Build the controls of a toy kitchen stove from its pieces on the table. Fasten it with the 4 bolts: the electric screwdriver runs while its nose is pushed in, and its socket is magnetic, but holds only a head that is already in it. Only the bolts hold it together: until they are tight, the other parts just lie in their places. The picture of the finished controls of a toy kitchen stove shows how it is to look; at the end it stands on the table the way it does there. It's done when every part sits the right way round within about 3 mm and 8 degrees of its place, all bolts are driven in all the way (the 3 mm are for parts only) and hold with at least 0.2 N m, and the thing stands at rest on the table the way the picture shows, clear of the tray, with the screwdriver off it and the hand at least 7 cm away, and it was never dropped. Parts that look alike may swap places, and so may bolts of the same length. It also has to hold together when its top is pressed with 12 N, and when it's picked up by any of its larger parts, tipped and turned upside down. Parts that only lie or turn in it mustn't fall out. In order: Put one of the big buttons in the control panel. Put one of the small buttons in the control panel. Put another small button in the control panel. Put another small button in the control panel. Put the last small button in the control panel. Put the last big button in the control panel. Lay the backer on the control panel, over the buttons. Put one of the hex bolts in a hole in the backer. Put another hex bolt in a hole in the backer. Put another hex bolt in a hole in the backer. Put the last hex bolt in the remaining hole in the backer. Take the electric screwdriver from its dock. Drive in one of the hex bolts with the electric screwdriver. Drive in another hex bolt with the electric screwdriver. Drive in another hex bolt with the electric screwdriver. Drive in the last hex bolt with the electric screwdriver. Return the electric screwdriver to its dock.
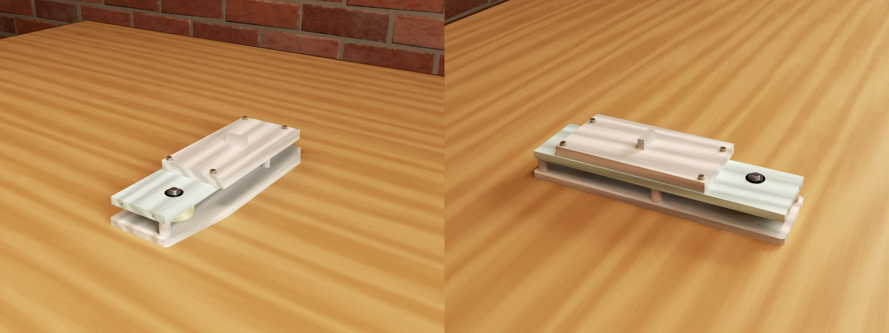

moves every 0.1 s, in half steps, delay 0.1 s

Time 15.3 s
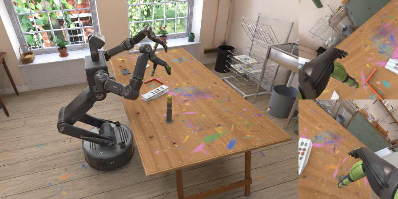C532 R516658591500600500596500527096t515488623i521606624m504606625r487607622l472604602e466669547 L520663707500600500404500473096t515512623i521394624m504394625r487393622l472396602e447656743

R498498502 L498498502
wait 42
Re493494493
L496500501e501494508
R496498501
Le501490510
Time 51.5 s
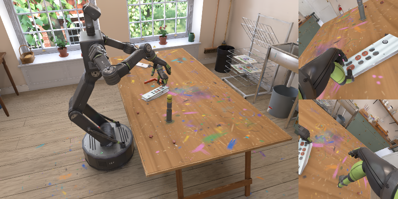C532 R516658591500600500596500527096t515488623i521606624m504606625r487607622l472604602e442629530 L520724664487598487437502578019t517477607i517429608m506456574r490460566l478461560e448658723

L458458497497496504500
L452468498495496505500
L456480498495496505500
L470490500e497492522
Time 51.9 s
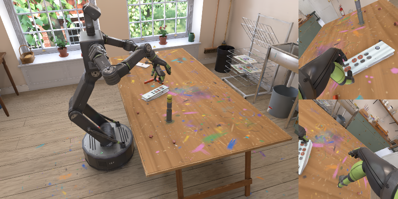C532 R516658591500600500596500527096t515488623i521606624m504606625r487607622l472604602e442629530 L512717663485598485435502576022t516479606i517428608m506456574r490460566l478461560e447654734

hold
hold
hold
hold
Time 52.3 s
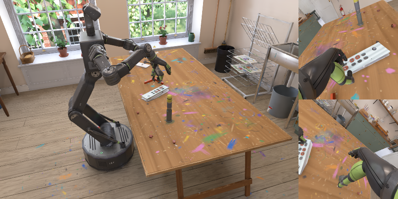C532 R516658591500600500596500527096t515488623i521606624m504606625r487607622l472604602e442629530 L510716663484597484434501575022t516479606i517428608m506456574r490460566l478461560e446653737

hold
B500499496
B499495485
B497489471
B495484457
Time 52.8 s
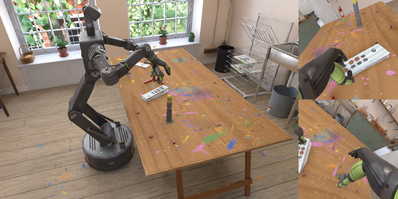C532 R514658587500600500597500524096t515488623i521606624m504606625r487607622l472604602e440629528 L510716659483597484437502577022t516479606i517428608m506456574r490460566l478461560e448653735

B494480444
B493477435
B493474429
B492473427
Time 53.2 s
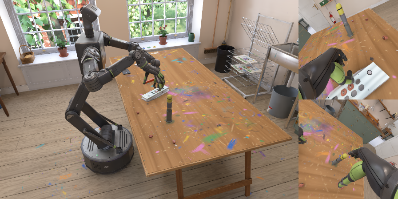C532 R500658555500600500600500507096t515488623i521606624m504606625r487607622l472604602e419629512 L509716627481597488451501587022t516479606i517428608m506456574r490460566l478461560e459653715

B492474427
B492476430
B494478437
B495481446
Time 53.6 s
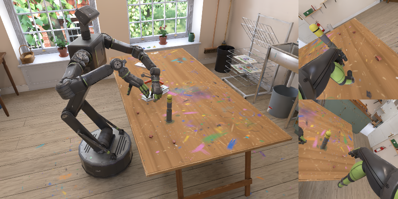C532 R476658520500600500599500486096t515488623i521606624m504606625r487607622l472604602e387629496 L500716589479597492471501596022t516479606i517428608m506456574r490460566l478461560e471653686

L499498504 B496485458
B497490472
B499495487
hold
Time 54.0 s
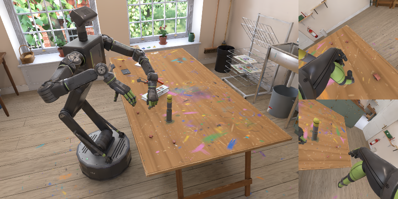C532 R461658505500600500597500475096t515488623i521606624m504606625r487607622l472604602e367630490 L492716570478597495481501598022t516479606i517428608m506456574r490460566l478461560e474653667

hold
hold
hold
hold
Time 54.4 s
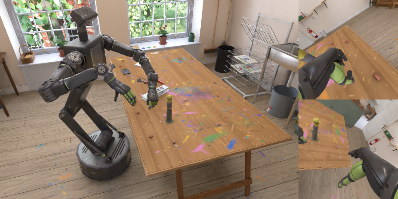C532 R461658506500600500597500475096t515488623i521606624m504606625r487607622l472604602e367630490 L492716571478597494481502598022t516479606i517428608m506456574r490460566l478461560e474653667

hold
hold
hold
hold
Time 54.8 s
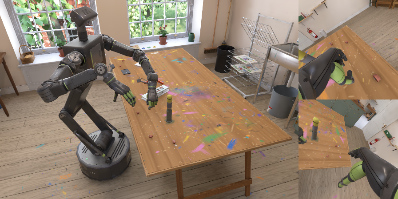C532 R461658505500600500597500475096t515488623i521606624m504606625r487607622l472604602e366629490 L492716570478597494481502598022t516479606i517428608m506456574r490460566l478461560e474653666

hold
hold
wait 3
L485502508500498502500
L468508516499496504500
